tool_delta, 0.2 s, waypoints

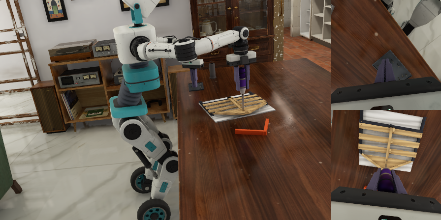R 309 518 1469, 0 100 -1, 98 0 20, 35. L 108 631 1935, 0 100 0, -83 0 56, 2. Base. Camera 663, -5 37 93, 99 13 0

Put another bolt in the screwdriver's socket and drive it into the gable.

R501500505500501500465 L498494487500496518498 B500500500
